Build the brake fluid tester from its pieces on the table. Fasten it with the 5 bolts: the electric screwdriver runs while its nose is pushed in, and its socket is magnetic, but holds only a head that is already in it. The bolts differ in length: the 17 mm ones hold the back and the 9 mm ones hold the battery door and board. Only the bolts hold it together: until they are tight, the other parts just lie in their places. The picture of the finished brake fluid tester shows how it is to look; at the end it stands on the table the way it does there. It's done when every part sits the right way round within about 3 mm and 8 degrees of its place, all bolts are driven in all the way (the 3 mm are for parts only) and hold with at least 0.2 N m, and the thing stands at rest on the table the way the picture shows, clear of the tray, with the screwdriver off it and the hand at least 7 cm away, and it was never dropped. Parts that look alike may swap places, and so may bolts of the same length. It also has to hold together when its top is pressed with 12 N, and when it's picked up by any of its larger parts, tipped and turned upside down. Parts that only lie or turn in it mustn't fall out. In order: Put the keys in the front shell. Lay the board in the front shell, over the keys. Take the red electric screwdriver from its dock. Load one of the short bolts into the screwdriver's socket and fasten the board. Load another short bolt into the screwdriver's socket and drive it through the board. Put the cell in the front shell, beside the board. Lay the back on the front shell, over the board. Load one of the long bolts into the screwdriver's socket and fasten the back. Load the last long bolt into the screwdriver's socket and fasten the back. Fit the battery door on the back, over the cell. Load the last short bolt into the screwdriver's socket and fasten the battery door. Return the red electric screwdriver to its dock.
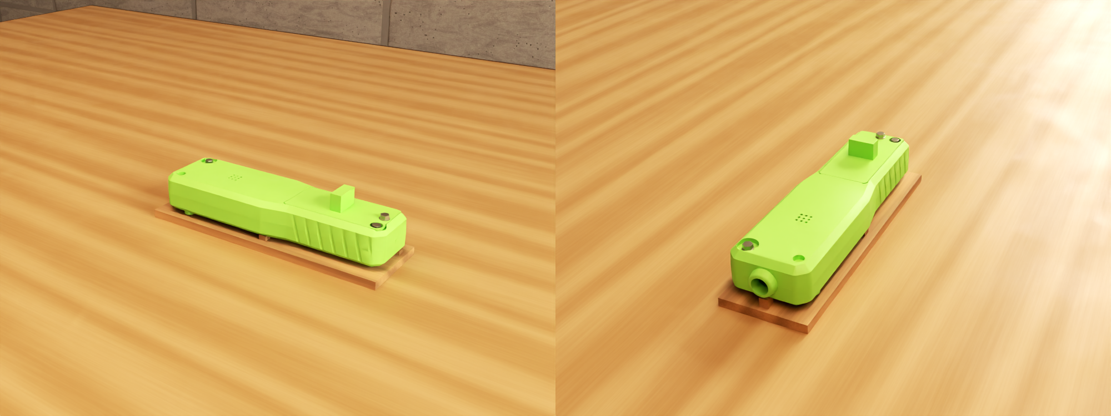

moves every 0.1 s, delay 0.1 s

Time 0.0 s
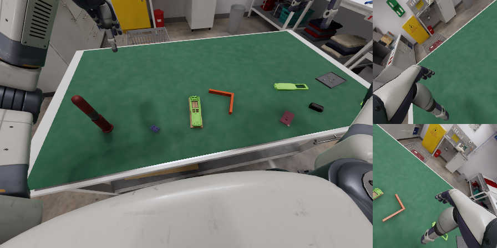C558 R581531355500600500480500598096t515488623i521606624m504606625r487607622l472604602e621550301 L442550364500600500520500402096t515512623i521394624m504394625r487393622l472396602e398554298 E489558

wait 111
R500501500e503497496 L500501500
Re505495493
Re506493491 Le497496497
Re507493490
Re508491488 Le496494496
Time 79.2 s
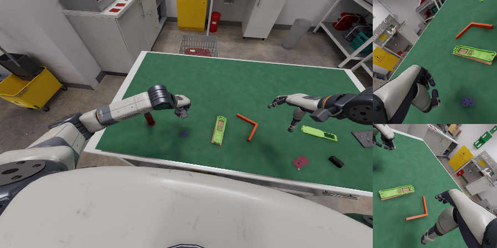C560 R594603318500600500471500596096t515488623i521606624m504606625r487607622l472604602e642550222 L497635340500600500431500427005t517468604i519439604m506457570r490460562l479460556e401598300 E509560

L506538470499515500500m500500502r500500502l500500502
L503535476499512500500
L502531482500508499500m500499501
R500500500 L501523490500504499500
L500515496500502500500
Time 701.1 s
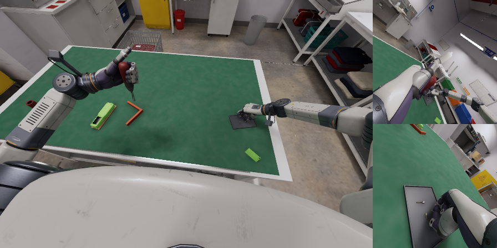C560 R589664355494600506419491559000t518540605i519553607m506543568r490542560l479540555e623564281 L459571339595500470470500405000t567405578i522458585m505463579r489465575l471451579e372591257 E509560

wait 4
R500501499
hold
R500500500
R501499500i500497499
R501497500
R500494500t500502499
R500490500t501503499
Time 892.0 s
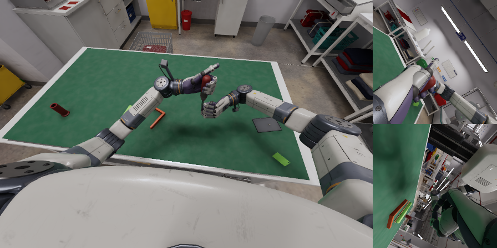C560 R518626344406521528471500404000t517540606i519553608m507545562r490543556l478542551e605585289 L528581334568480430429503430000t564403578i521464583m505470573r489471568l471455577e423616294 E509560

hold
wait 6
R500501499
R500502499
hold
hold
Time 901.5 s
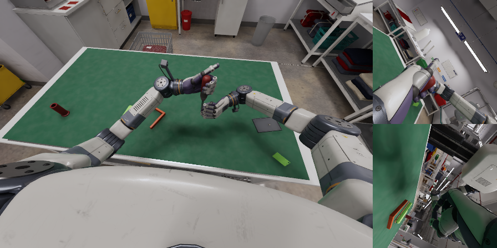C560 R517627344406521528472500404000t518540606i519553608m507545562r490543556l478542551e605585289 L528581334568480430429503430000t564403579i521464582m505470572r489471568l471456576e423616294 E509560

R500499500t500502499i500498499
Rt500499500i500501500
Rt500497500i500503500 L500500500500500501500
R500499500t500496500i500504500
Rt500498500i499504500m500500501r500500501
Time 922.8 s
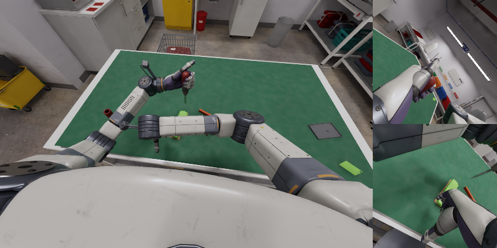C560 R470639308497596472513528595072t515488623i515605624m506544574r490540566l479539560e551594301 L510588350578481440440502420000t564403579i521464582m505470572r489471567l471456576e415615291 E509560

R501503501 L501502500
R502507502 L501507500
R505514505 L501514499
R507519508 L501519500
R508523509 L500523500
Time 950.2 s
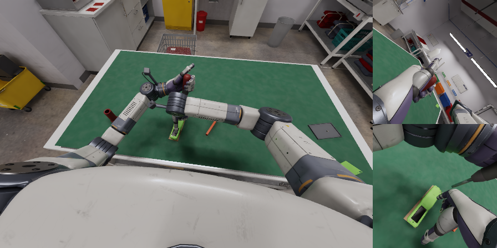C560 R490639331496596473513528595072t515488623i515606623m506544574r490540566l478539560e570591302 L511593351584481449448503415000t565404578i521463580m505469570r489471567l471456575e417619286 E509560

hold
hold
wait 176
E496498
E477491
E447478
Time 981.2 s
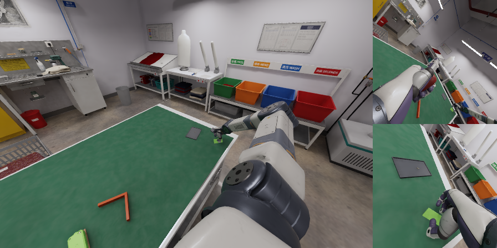C536 R558665426500600499481501598021t517522606i517573607m506544574r490540565l479539559e582562343 L388581246574500567567501426000t565404578i521463580m505469570r489471567l471456575e416604132 E449536

R498514500
R498512500
R499508500t500503500i500497500
R500504499t501505500i501495500
R502501498t501508500i501492500
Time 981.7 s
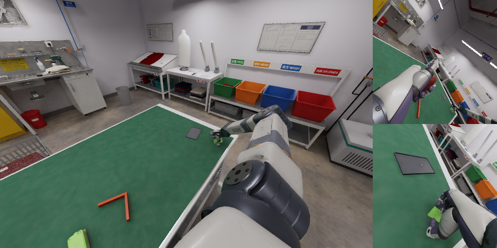C536 R557670426500600499481501598017t517524606i517570607m506544574r490540565l479539559e579566345 L388581246574500567567501426000t565404578i521463580m505469570r489471567l471456575e416604132 E449536

R502499497t500502500i500499500
R501499496t500501499i500498499m500500498r500500498l500500499
R500499496t500502499i500497499m500500497r500500497l500500497
R500499496m500500497
R501499496t500503499i500496499m500500497r500500497l501500497
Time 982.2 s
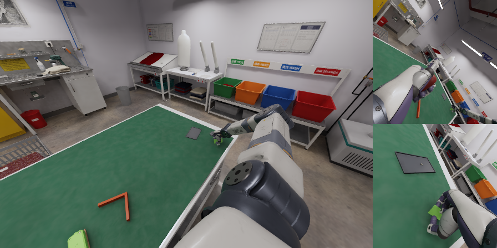C536 R558670425500600500481500598009t517529605i518564607m506544571r491540563l479539557e580565344 L388581246574500567567501426000t565404578i521463580m505469570r489471567l471456575e416604132 E449536

R501500496t500503499i500497499m500500497r500500497
R501501496i500497500m500500497l501501498
R501502496t500502500m500500497r499500497l500500498
R502502496t501502500i501497500m500500497l500500498
R501503495i500498500m500500497r500501497l500500498
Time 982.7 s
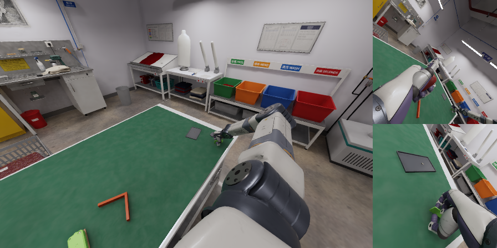C536 R558671423500600500481501598003t517533605i518560606m506544566r490540559l479540553e581564344 L388581246574500567567501426000t565404578i521463580m505469570r489471567l471456575e416604132 E449536

R501504496t500499502i500501502m500500503r500500503l500500503
R500506497t500496502i499504502m500500509r500500504l500499504
R501506498i499504501m500499507
R500505499t499497501i499504500m500500502r500500502l500500502
R500503500t500497500m500501501r500500502l500500502
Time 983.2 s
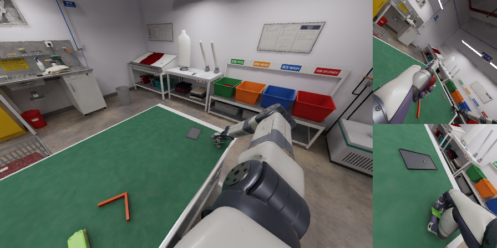C536 R559673421500600500481501598008t518530607i518564608m506543573r490540562l479539557e581565344 L388581246574500567567501426000t565404578i521463580m505469570r489471567l471456575e416604132 E449536

R500502500t500497500i500503500r500500502
Rt500495500i500505500r500500502l500500502
R501500499t500497500i500503500m500500501r500500502
R501500498t499492500i499507499r500500502
R501500498
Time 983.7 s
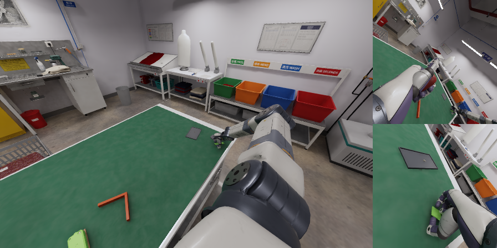C536 R559673421500600500481501598018t517524607i517570608m506544574r490540566l478539559e581565344 L388581246574500567567501426000t565404578i521463580m505469570r489471567l471456575e416604132 E449536

hold
hold
R500496500
R500490501
R500482501
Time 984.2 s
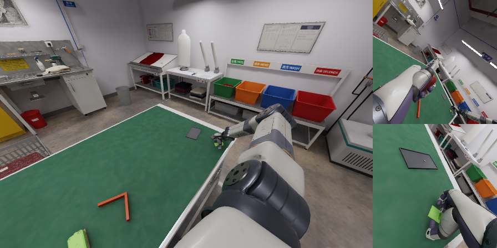C536 R559672421500600500481500598025t517519607i516574607m506544574r490540566l478539559e581564343 L388581246574500567567501426000t565404578i521463580m505469570r489471567l471456575e416604132 E449536

R500477499
R500478499
R500483499
R500491499
hold
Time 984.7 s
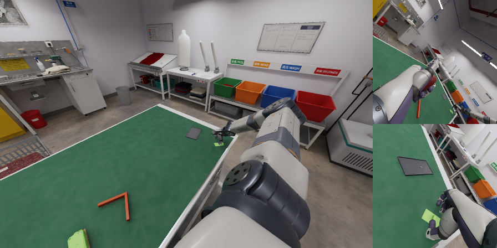C536 R559663421500600500481500598025t517519607i516574607m506544574r490540566l478539559e584558342 L388581246574500567567501426000t565404578i521463580m505469570r489471567l471456575e416604132 E449536

hold
hold
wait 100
R500494500
R500487500t500503500i500497501
R500476500500502501500t500505500i500495501
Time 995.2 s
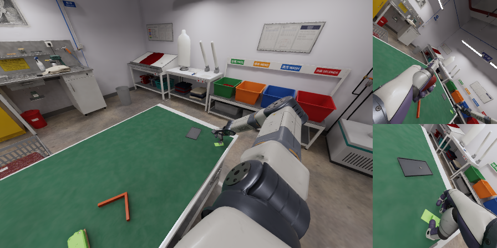C536 R559660420500600500481501598024t517520607i516574607m506544574r490540566l478539559e585555341 L388581246574500567567501426000t565404578i521463580m505469570r489471567l471456575e416604132 E449536

R501467500500504501500e512482489
R501463500500508500500i501495500
R502464500500513500500t500502500i500496500
R503468499500517500500t500502500i500497500
R503469500500519500500t500503500
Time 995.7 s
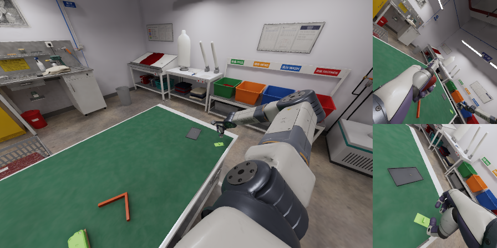C536 R560643420500600500499500600015t517525607i517566608m506544574r490540566l478539559e591547335 L388581246574500567567501426000t565404578i521463580m505469570r489471567l471456575e416604132 E449536

R502470500500519500500t500499499i500499499
R502471501500519500500t501501499i501496498m500500499r500500499l501500499
R502477501500519500500t501503499i501495498m500500497r500500497l501500497
R502484500500519500500m500500497
R502492500500519500500t500501501i499503501m500500501r500500501l500500502
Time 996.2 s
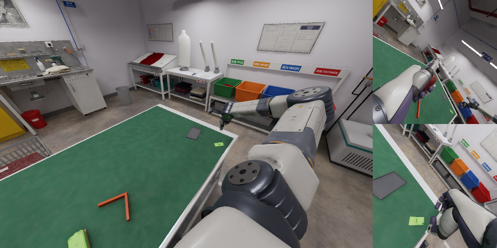C536 R561630421500600501533500594009t517529605i518562606m506544572r490540564l479539557e592545333 L388581246574500567567501426000t565404578i521463580m505469570r489471567l471456575e416604132 E449536

R502497501500519500500l500500502
R502500501499519500500l500500502
R502500500499519500500m500500501
R502500499500519500500
R502500500500519499500
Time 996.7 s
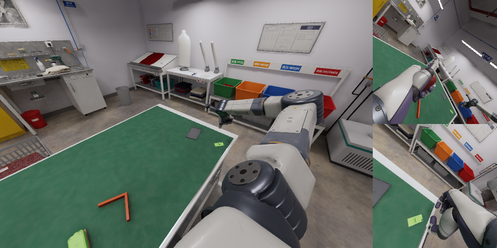C536 R562629420499600500563500578011t517528607i517566607m506544574r490540566l479539559e590548336 L388581246574500567567501426000t565404578i521463580m505469570r489471567l471456575e416604132 E449536

R502504500500520499500
R502509500500519500500
R502519501500519500500
R502529501499519500500
R502537501499519500500
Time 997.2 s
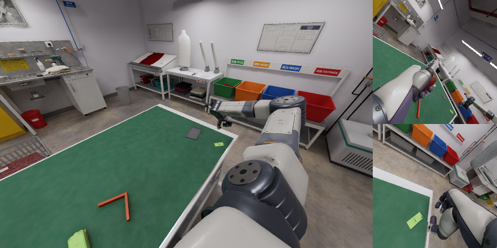C536 R563636421500600500586500551011t517528607i517566608m507544574r490540566l479539559e583557342 L388581246574500567567501426000t565404578i521463580m505469570r489471567l471456575e416604132 E449536

R503541501500519500500
R503543500500519499500
R503543500500519499500
R502539500500515500500
R501534500501511500500
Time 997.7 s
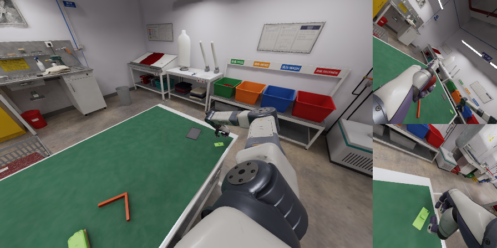C536 R564656421500600500597500523011t517528607i517566608m507544574r490540566l479539559e574569348 L388581246574500567567501426000t565404578i521463580m505469570r489471567l471456575e416604132 E449536

R500525500
R500516500500502500500
R500507500
hold
R500500500
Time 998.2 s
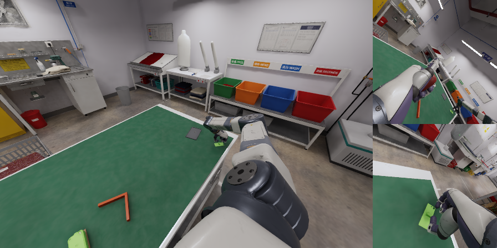C536 R564665421500600500599500516011t517528607i517566608m507544574r490540566l479539559e568577349 L388581246574500567567501426000t565404578i521463580m505469570r489471567l471456575e416604132 E449536

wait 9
R500501500
R500505499
R500509499
R500514499
R500518500
R500516500
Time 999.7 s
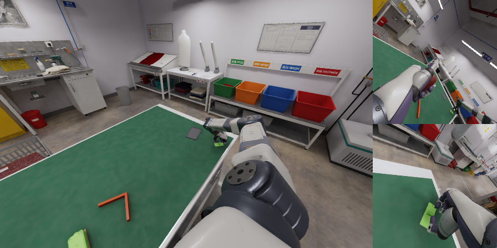C536 R564670421500600500599500516011t517528607i517566608m506544574r490540566l479539559e565580350 L388581246574500567567501426000t565404578i521463580m505469570r489471567l471456575e416604132 E449536

R500511500
R500506500
R500503500
hold
hold
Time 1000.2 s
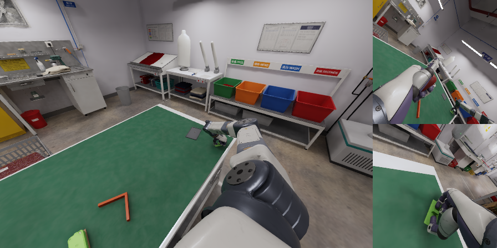C536 R564674421500600500599500516011t517528607i517566608m507544574r490540566l479539559e564582350 L388581246574500567567501426000t565404578i521463580m505469570r489471567l471456575e416604132 E449536

Rt500505500i500495501
hold
Rt500501500i500499500
Rt500502498i500498498m500500499r500500499l500500499
Rt501503498i501497498m500500497r500500497l500500497
Rl501500497
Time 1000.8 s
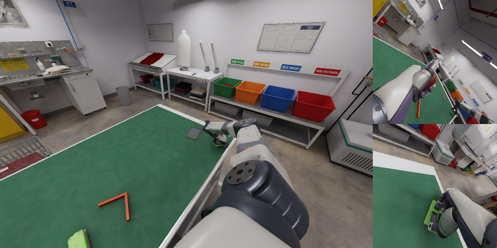C536 R564674421500600500599500516005t517533606i518562607m507544573r490540565l479539559e564582350 L388581246574500567567501426000t565404578i521463580m505469570r489471567l471456575e416604132 E449536

Ri500498499m500500497r500500497l501501497
Rt500502500i500498500m500500497r500500497l501501498
Rt500501500i500499500m500500497r500500497l500500498
Rt499502500i500499500m500500497r500501497l500500498
Ri500498500m500500497l500501498
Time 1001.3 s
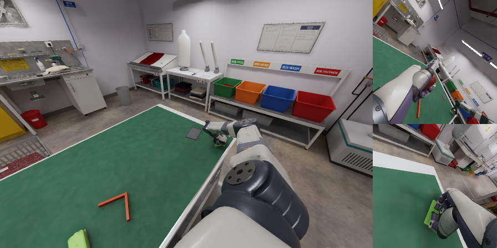C536 R564674421500600500599500516000t518536605i519558606m507544568r490540560l479540554e564582350 L388581246574500567567501426000t565404578i521463580m505469570r489471567l471456575e416604132 E449536

Rt500502500m500500497
Rm500501498r499501499l500501499
Rt500503499i500498499
Rr500501499
Rr500501499
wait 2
Ri500497499
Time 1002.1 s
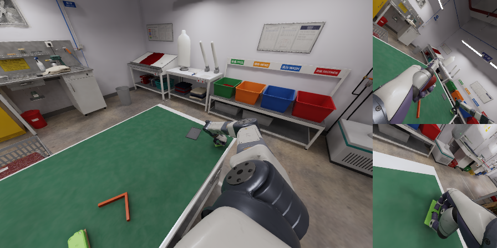C536 R564674421500600500599500516000t518538605i519557607m507545565r490542558l479541552e564582350 L388581246574500567567501426000t565404578i521463580m505469570r489471567l471456575e416604132 E449536

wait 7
R500499500
R500496500
R500491500
R500485500
R501480500
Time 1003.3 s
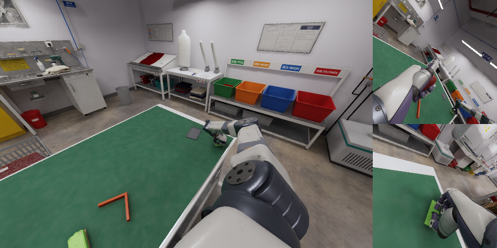C536 R564671420500600500599500516000t517538605i519557607m507545565r490542558l479541552e565580349 L388581246574500567567501426000t565404578i521463580m505469570r489471567l471456575e416604132 E449536

R501481500
R501485500
R500492500
hold
hold
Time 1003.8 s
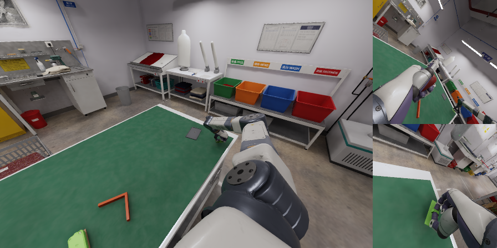C536 R564664421500600500599500516000t517538605i519557607m507545565r490542558l479541552e568576349 L388581246574500567567501426000t565404578i521463580m505469570r489471567l471456575e416604132 E449536

hold
Rt501502500
hold
hold
Rt500503499
hold
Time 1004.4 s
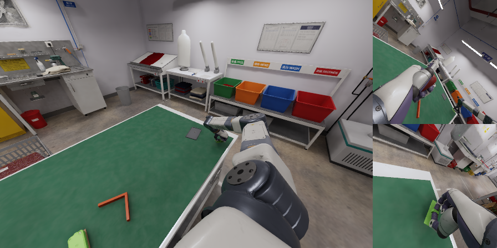C536 R564664421500600500599500516000t518538606i519557607m507545565r490542558l479541552e568576349 L388581246574500567567501426000t565404578i521463580m505469570r489471567l471456575e416604132 E449536

hold
hold
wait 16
Ri501497498
hold
hold
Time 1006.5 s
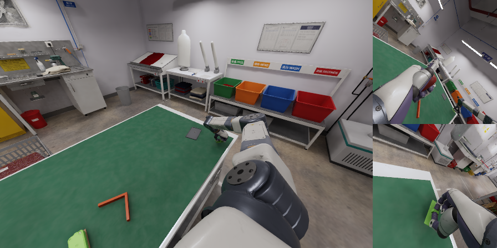C536 R564664421500600500599500516000t518538606i519557607m507545565r490542558l479541552e568576349 L388581246574500567567501426000t565404578i521463580m505469570r489471567l471456575e416604132 E449536

hold
hold
Ri500497499
hold
hold
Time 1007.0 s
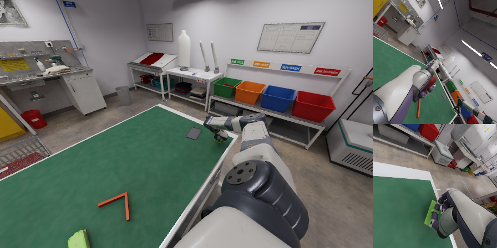C536 R564664421500600500599500516000t518538606i519557607m507545565r490542558l479541552e568576349 L388581246574500567567501426000t565404578i521463580m505469570r489471567l471456575e416604132 E449536

hold
hold
Rt501503499
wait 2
Ri501496498
hold
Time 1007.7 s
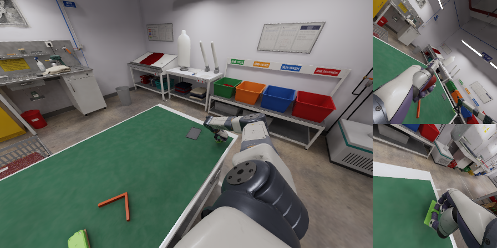C536 R564664421500600500599500516000t518538606i519557607m507545565r490542558l479541552e568576349 L388581246574500567567501426000t565404578i521463580m505469570r489471567l471456575e416604132 E449536

hold
hold
hold
E502500
E516505
E543515
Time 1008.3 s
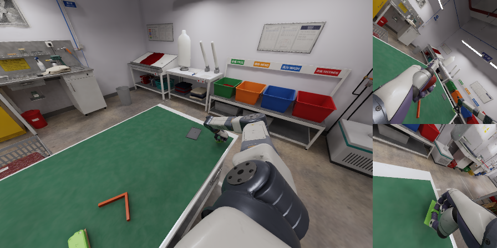C536 R565664420500600500599500515000t518538606i519557607m507545565r490542558l479541552e569576349 L388581247575500567567501425000t565404578i521463580m505469570r489471567l471456575e416604132 E449536

E577528
E609540
E634549
E648554
E649554
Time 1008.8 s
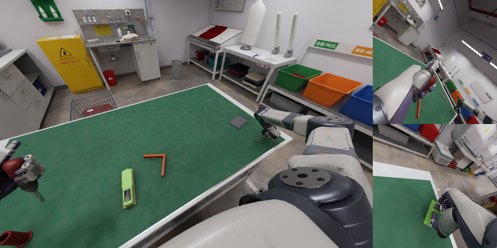C547 R657660358500600500592500460000t518538606i519557607m507545565r490542558l479541552e623572296 L415577306599500517517501401000t565404578i521463580m505469570r489471567l471456575e378599194 E481548

E637550
E614541
E581530
hold
hold
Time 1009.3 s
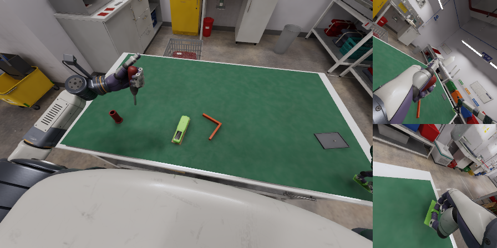C559 R701656260500600500558500418000t518538606i519557607m507545565r490542558l479541552e639568225 L468573342593500463463501407000t565404578i521463580m505469570r489471567l471456575e377596266 E513559

hold
hold
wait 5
R500499501
R501498505
R503496512
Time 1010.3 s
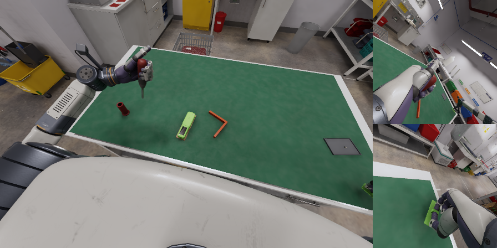C560 R702656252500600500554500416000t518538606i519557607m507545565r490542558l479541552e639568219 L472573343591500459459501409000t565404578i521463580m505469570r489471567l471456575e379595272 E515560

R505494521
R507492530
R510491537e496510538
R511490539
R510489537
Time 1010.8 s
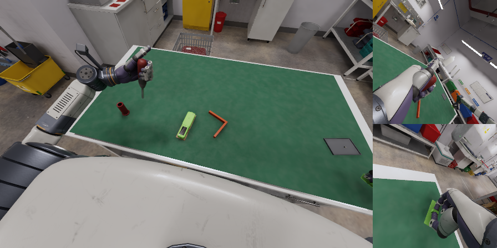C560 R706651266500600500554501416000t518538606i519557607m507545565r490542558l479541552e637572235 L472572343591500459459501409000t565404578i521463580m505469569r489471567l471456575e379595272 E515560

R508491532
R505494522
R503496515500499499500
R501498512500497498500
R500501515500494498500
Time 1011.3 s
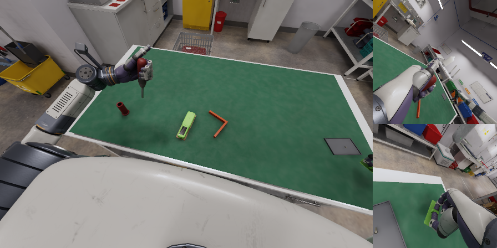C560 R709647279500600500555500416000t518538606i519557607m507545565r490542558l479541552e632574250 L472572343591500459459501409000t565404578i521463580m505469569r489471567l471456575e379595272 E515560

R500502524501490497500
R499502534501486496500
R498503541502483495500
R497503544502482494500
R496503545502481494500
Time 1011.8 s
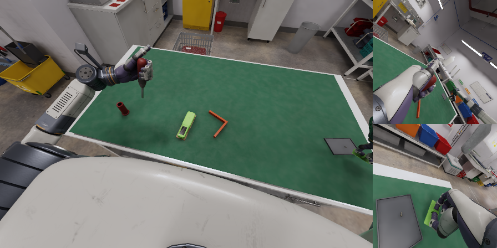C560 R709648292505600502570498428000t518538606i519557607m507545565r490542558l479541552e630575254 L472572343591500459459501409000t565404578i521463580m505469569r489471567l471456575e379595272 E515560

R494502544502482495500
R491501545502482495500
R489500546502481495500
R487499546502481495500
R485499544502482495500e493499512
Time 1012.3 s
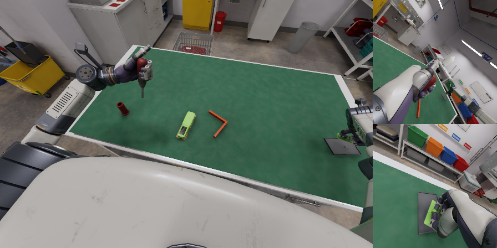C560 R705649316513599508589492455000t518538606i519557607m507545565r490542558l479541552e626577262 L472572343591500459459501409000t565404578i521463580m505469569r489471567l471456575e379595272 E515560

R482499544502482495500
R481498544502482495500
R479497543502482495500
R478496544502481495500
R477496543501482496500
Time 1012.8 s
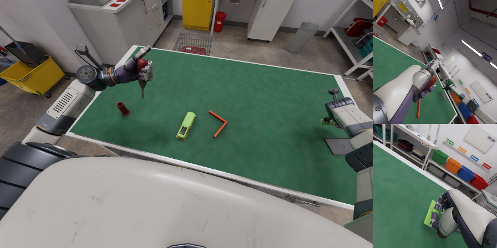C560 R695648342518597517598484489000t518538606i519557607m507545565r490542558l479541552e621578269 L472573343591500459459501409000t565404578i521463580m505469569r489471567l471456575e379595272 E515560

R475495543501482496500
R473495541502482495500
R473496539502482495500
R471496537502483496500
R468495537502483496500
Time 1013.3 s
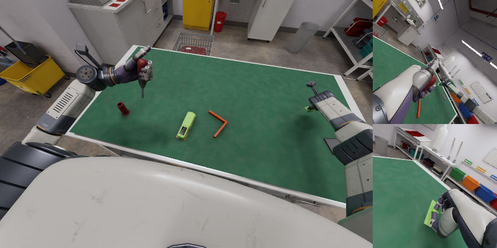C560 R682646364519595525595476520000t518538606i519557607m507545565r490542558l479541552e616579275 L472573343591500459459501409000t565404578i521463580m505469569r489471567l471456575e379595272 E515560

R467495534502483496500e496497507
R465494533502482496500
R465493532502482495500
R463493531502483495500
R462494531502483496500
